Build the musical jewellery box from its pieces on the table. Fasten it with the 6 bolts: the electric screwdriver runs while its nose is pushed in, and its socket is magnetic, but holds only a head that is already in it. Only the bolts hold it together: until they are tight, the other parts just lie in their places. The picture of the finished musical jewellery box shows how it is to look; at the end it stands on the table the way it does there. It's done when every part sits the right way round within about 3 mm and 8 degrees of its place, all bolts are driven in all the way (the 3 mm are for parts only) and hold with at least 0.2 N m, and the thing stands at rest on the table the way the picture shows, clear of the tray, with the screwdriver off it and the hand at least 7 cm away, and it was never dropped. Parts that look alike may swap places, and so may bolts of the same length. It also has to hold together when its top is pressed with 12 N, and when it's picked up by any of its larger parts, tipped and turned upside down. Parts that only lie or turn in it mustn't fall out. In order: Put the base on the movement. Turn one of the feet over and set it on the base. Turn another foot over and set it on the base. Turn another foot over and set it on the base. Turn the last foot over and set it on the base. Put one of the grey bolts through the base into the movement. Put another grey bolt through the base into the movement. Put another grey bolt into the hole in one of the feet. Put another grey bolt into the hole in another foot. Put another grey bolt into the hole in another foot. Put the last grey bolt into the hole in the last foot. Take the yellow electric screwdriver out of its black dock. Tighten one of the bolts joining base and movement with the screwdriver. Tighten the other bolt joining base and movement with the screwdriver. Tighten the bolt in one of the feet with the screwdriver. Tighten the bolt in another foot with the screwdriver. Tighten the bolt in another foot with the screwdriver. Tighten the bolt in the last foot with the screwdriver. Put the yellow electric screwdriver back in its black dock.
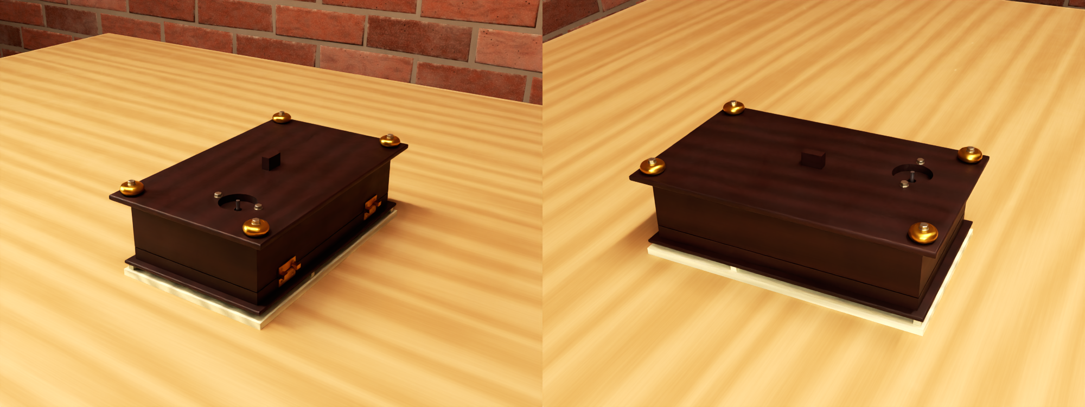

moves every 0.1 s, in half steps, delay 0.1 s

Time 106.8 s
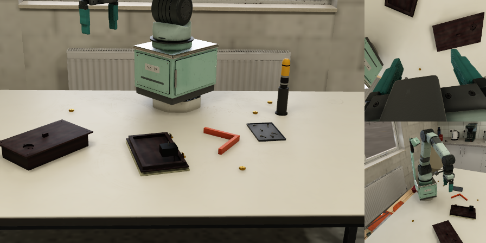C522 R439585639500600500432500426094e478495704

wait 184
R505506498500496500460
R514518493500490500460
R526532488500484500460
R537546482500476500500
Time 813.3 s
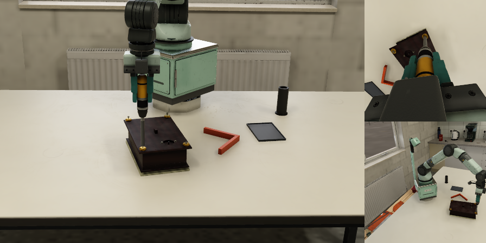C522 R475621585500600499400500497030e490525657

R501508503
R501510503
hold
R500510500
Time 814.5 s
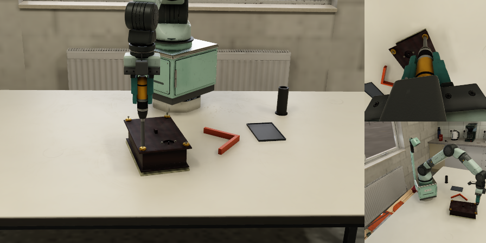C522 R475622586500600499400500497030e491525657

hold
R501510503
hold
hold
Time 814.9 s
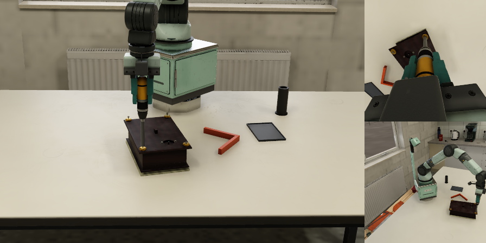C522 R475622585500600499400500497030e490525656

hold
hold
hold
R500510500
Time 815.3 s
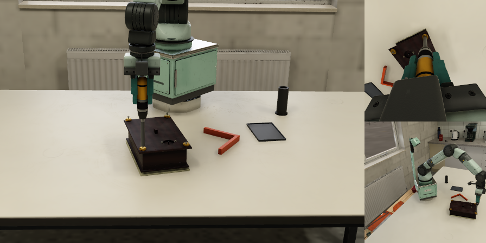C522 R475622586500600499400500497030e491525656

hold
R500512500
hold
hold
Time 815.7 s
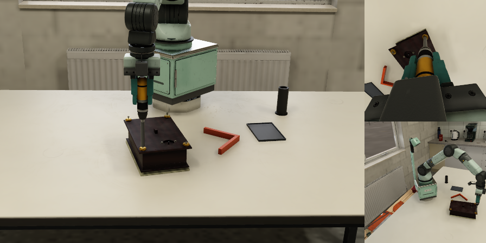C522 R475623585500600499400500497030e490526656

hold
hold
R501510503
hold
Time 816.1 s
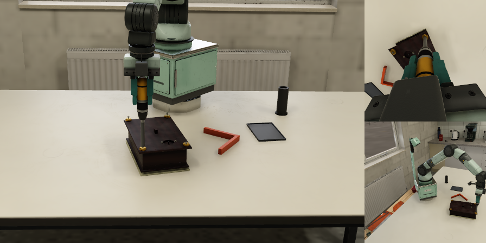C522 R475623585500600499400500497030e490526656

hold
R500512500
hold
hold
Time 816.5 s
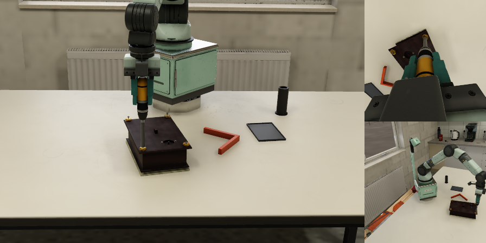C522 R475623586500600499400500497030e490526656

hold
hold
hold
hold
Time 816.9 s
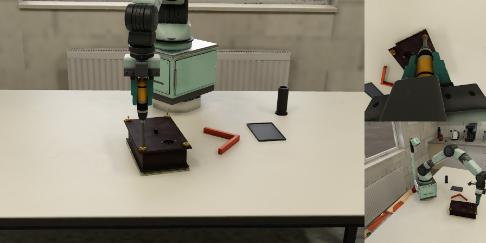C522 R475623585500600499400500497030e490526656

hold
hold
R501510503
hold
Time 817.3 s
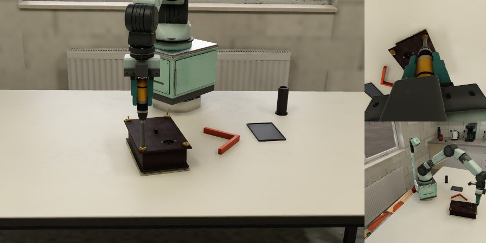C522 R475623585500600499400500497030e490526656

hold
R499510502
hold
hold
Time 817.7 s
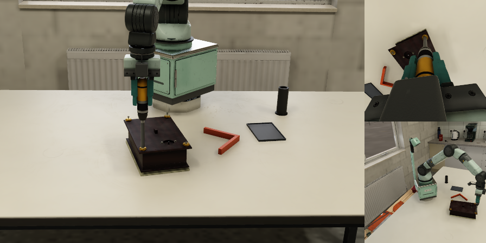C522 R475623585500600499400500497030e490526656

hold
hold
R501504503
R501486503
R499466511
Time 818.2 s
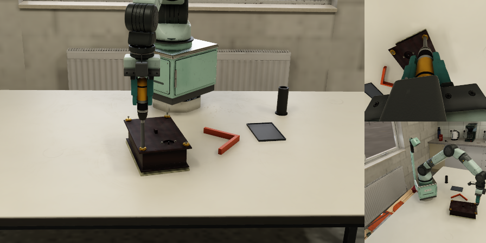C522 R475623586500600499400500497030e490526656

R488458539
R477458567
R470474590
R470484601
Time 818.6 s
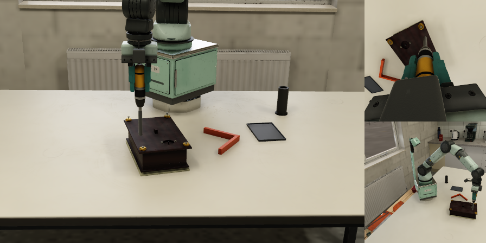C522 R472616595500600499400500497030e490518663

R467488606
R466486608
R467486606
R469488603
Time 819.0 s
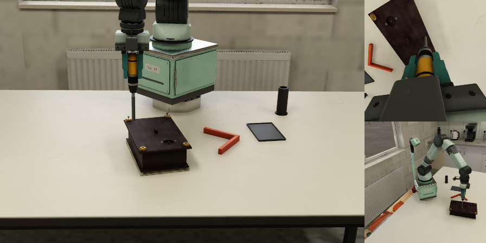C522 R465613618500600499400500497030e488506678

R470492594
R476498579
R486512549
R493522519
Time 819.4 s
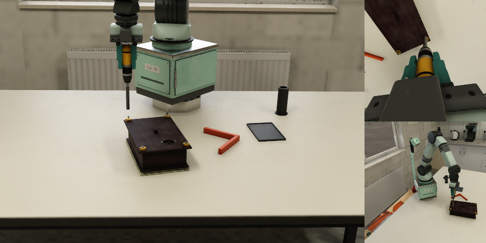C522 R459613636500600499400500497030e485499690

R498518504
hold
hold
hold
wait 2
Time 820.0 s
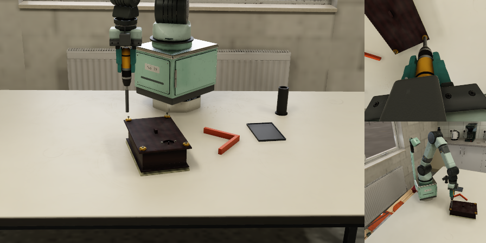C522 R459616637500600499400500497030e485499690

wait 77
R502506505
R504514511
R503518512
R502516510
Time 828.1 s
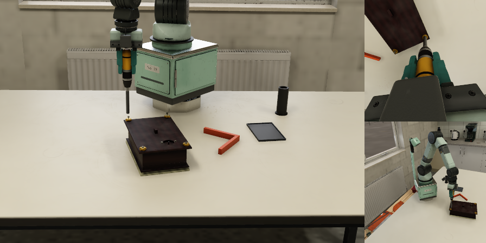C522 R459618639500600499400500497030e485500689

R500512504
R501508503
R500504500
R499502502
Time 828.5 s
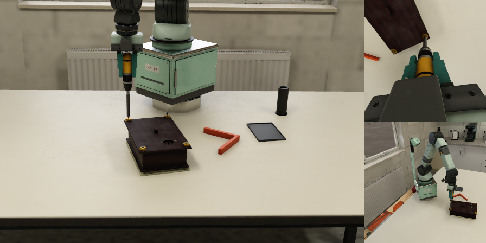C522 R460620639500600499400500497030e484500688

R501502503
R500504504
R503508504
R502510505
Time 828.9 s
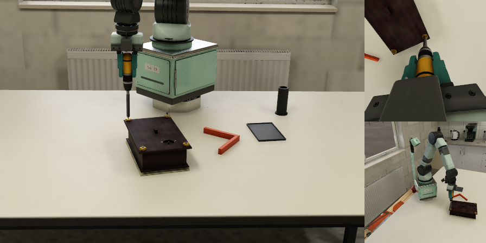C522 R460620640500600498400499497030e484500688

hold
hold
hold
R500502500
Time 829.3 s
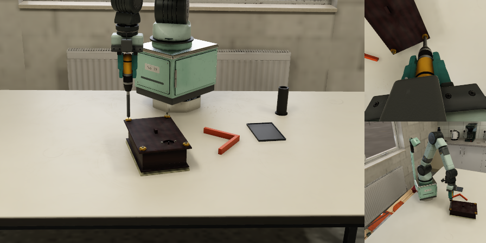C522 R460621640500600499400499497030e484500688

R501500498
R501500498
R500500500
hold
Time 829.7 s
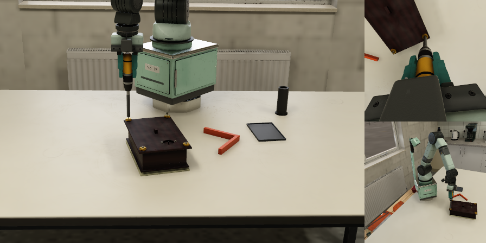C522 R460621640500600499400499497030e484500688

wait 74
R500502500
R500504500
R500506500
R502508501
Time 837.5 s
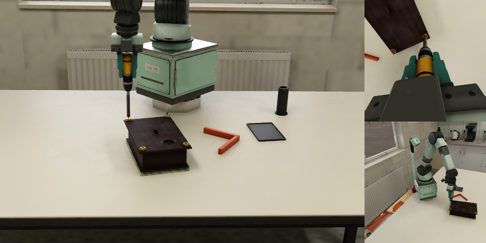C522 R460621640500600499400500497030e484500688

hold
R502506501
R499506502
R499508502
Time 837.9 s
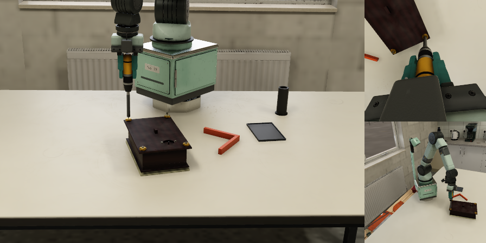C522 R460621640499600499400499497030e484500688

hold
R502508501
hold
hold
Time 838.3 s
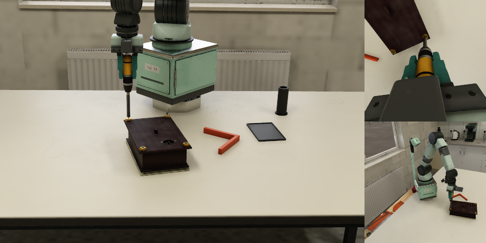C522 R460622640500600499400500497030e484501687

R500508500
hold
hold
R501508503
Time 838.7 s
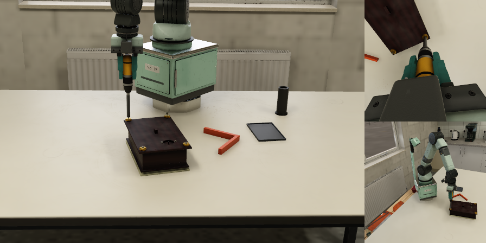C522 R460622640500600499400500497030e484501687

hold
hold
hold
hold
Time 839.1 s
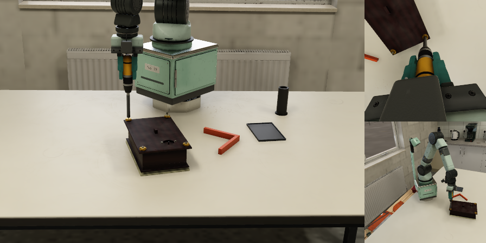C522 R460622640500600499400500497030e484501687

hold
hold
hold
hold
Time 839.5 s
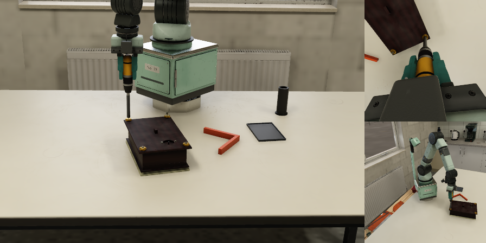C522 R460622640500600499400500497030e484501687

R500508500
hold
R502508501
R502508501
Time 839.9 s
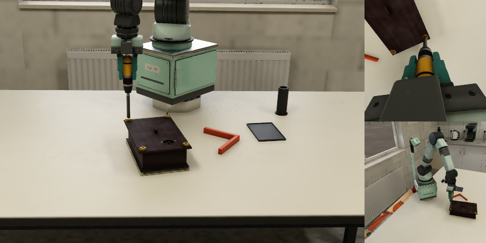C522 R460622640500600499400500497030e484501687

hold
R500508500
hold
R501508503
